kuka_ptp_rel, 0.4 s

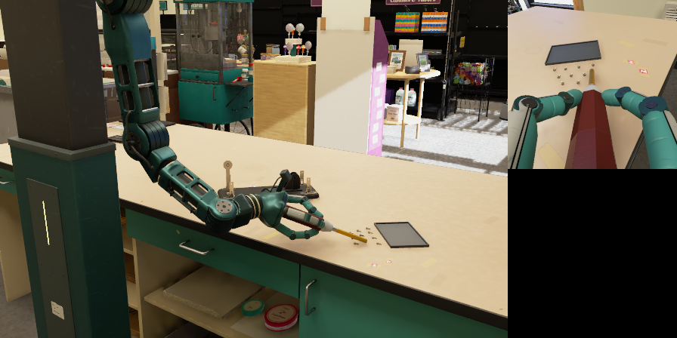R joints 84 0 61 106 -69 9, 297 -391 59, 58 -72 -37, -77 -34 -55, 24, tips 0 -21 152, 18 10 151, -16 9 151. Torso joints 728. Base. Camera -717 -969 543, 76 58 -28, 60 -80 -1

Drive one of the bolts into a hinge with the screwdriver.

PTP_REL {A1 0.08, A2 1.07, A3 -3.40, A4 0.76, A5 -0.73, A6 -2.35}
GRIP(9.5)
SET_middle({middle_x 1.0, middle_y 0.0, middle_z 0.0})
